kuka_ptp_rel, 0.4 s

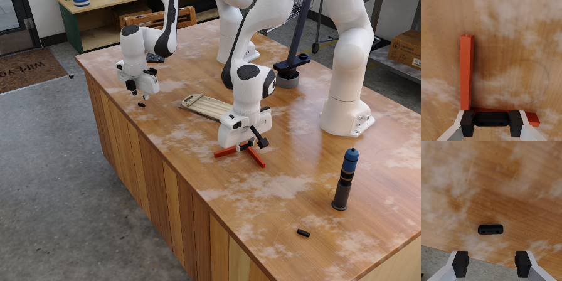R joints -1 34 15 117 -16 32 3, 632 -208 57, -1 0 -100, -37 93 0, 50. L joints 58 23 -44 147 46 22 -117, 486 320 64, 0 0 -100, 100 -1 0, 36. Camera 1173 1180 917, -43 -67 -60, -84 55 -2

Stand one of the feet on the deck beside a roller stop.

L: PTP_REL {A1 16.82, A2 -5.09, A3 -3.51, A4 7.55, A5 -1.35, A6 -4.00, A7 20.77}
L: GRIP(0.0)
